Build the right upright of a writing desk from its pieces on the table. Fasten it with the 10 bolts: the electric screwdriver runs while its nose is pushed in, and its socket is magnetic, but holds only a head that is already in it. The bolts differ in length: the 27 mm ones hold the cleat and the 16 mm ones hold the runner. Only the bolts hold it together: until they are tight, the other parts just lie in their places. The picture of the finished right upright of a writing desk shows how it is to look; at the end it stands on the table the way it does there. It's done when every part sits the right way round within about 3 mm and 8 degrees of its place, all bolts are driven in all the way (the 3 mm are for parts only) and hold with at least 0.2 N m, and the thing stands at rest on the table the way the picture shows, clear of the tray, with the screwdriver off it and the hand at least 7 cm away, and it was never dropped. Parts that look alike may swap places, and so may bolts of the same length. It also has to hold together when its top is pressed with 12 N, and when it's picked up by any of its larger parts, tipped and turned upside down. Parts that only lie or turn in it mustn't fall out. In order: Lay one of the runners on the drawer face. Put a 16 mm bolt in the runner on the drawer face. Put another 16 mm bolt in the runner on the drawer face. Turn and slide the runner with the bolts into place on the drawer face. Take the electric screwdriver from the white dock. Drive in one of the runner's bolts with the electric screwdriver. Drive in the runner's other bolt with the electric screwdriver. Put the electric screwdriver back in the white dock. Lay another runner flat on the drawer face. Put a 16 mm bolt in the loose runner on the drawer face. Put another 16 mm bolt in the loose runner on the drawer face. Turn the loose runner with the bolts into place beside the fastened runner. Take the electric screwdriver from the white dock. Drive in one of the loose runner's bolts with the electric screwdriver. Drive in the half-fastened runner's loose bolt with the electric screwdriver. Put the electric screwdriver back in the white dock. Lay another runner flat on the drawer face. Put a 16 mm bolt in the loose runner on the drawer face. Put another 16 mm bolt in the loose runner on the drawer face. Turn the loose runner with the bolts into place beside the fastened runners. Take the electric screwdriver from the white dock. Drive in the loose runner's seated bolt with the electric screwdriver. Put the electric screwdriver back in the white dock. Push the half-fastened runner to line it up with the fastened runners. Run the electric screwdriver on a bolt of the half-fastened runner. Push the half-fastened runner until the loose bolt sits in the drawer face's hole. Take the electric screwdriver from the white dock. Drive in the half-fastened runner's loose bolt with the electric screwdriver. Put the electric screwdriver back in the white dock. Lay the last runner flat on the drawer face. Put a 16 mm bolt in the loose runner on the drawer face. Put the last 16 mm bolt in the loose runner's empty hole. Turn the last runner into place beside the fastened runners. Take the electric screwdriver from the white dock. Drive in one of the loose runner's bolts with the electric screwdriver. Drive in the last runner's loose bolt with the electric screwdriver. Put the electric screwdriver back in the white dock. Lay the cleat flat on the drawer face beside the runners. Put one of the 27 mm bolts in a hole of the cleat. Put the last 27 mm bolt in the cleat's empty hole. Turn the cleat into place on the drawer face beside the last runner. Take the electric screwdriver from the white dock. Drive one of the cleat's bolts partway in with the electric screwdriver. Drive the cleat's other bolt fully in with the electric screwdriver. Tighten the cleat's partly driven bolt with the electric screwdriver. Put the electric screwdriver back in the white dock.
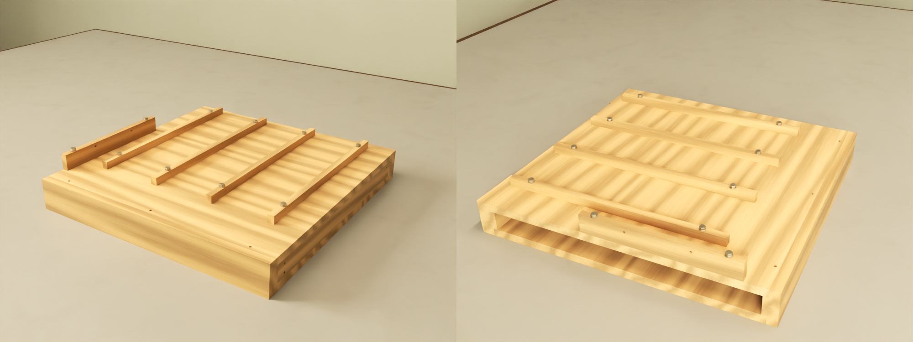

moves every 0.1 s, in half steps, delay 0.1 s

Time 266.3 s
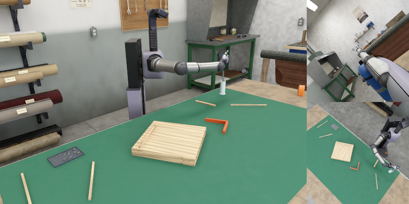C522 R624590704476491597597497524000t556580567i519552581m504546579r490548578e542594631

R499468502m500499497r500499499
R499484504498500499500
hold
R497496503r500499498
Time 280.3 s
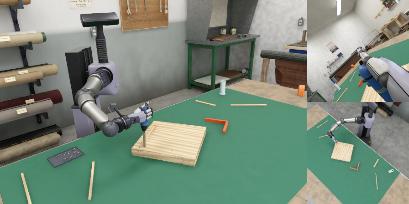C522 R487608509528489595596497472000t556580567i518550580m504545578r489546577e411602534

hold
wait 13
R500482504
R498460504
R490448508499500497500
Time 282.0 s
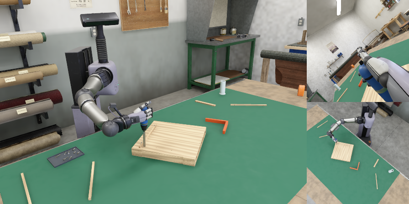C522 R487607509528489595596497472000t556580567i518550580m504545578r489546577e411602534

R478450514500500496500
R470462517501500494500
R468476518
R476484513502500496500
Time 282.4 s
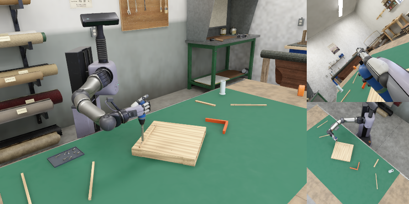C522 R484600510527488595596495472000t556580567i518550580m504545578r489546577e406603534

hold
hold
hold
hold
hold
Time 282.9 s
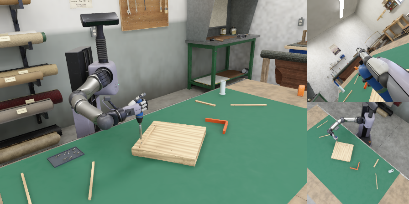C522 R481599511527486595596495472000t556580567i518550580m504545578r489546577e402604535

hold
hold
R500498504
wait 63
R506500505497500503500
R516504507494500508500
R526510510493500515500
R532512512492500518500
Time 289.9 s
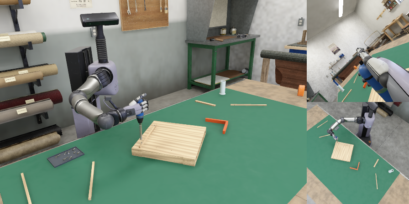C522 R483600512527488595596496472000t556580567i518550580m504545578r489546577e402604535

R528514511493502516500
R520514509
R510512507495502506500
hold
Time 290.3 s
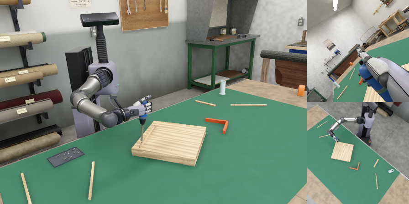C522 R487602513529493596596503472000t556580567i518550580m504545578r489546577e404603535

hold
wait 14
R501498503
R501502503
hold
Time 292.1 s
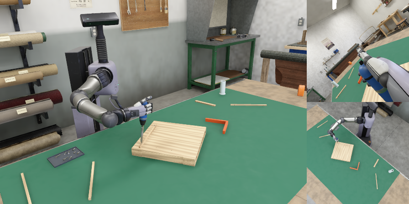C522 R487603513529494596596504471000t556580567i518550580m504545578r489546577e403603535

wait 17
R499500502
hold
hold
hold
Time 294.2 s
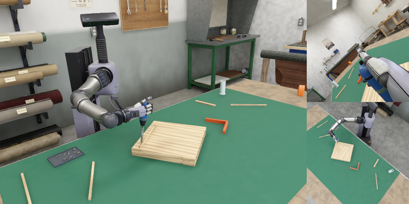C522 R487604513529494596596504471000t556580567i518550580m504545578r489546577e404603535

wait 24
R501500503
hold
hold
hold
hold
R499500502
hold
hold
hold
hold
hold
R499500502502500501500
hold
hold
hold
hold
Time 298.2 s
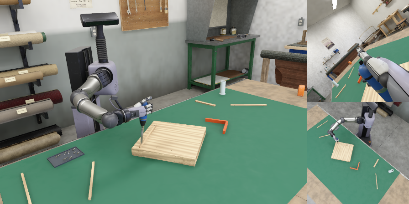C522 R487604514529495596596504471000t556580567i518550580m504545578r489546577e404603535

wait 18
R496500498501500498500
R490498498502500495500
R486498496503500493500
R483498494504500491500
R483498494504500491500
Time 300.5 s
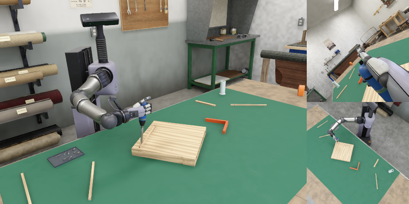C522 R486604513528493596596501472000t556580567i518550580m504545578r489546577e404603535

R482498492504500491500
R482498492504500491500
R484500493506500492500
R486500496505500494500
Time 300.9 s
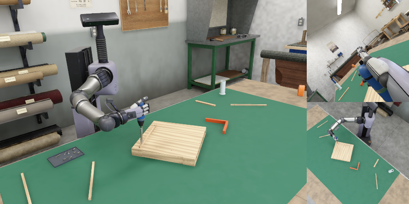C522 R483603512528490596596497472000t556580567i518550580m504545578r489546577e403604535

hold
hold
hold
R500500500
hold
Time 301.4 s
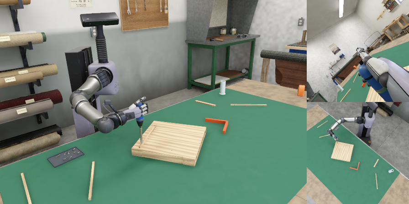C522 R481603511527487595596495472000t556580567i518550580m504545578r489546577e403604535

hold
R500502500
R500504500
R502506501
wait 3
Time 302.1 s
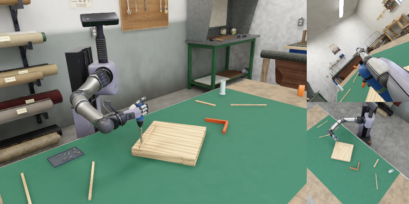C522 R482604511527487595596495472000t556580567i518550580m504545578r489546577e403604535

hold
hold
hold
hold
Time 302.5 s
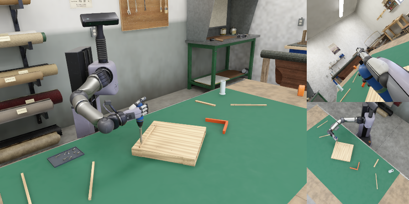C522 R482604511527488595596495472000t556580567i518550580m504545578r489546577e403604535

hold
R500504500
R500506500e497510501
hold
